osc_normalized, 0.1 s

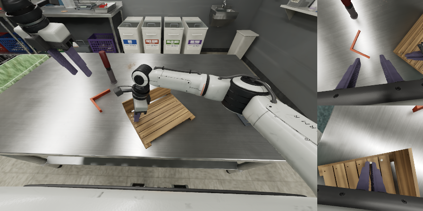R 437 126 35, -7 24 -97, 96 26 0, 6. L 514 329 255, 20 -4 -98, -17 -98 1, 56. Base. Head 2 51. Camera 146 2 502, 63 2 -78, 3 -100 0

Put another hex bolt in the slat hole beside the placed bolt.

[0.004, 0.000, 0.002, 0.000, 0.000, 0.000, 1.00, 0.000, 0.000, 0.000, 0.000, 0.000, 0.000, 0.12, 0.000, 0.000, 0.000, 0.000, 0.000]
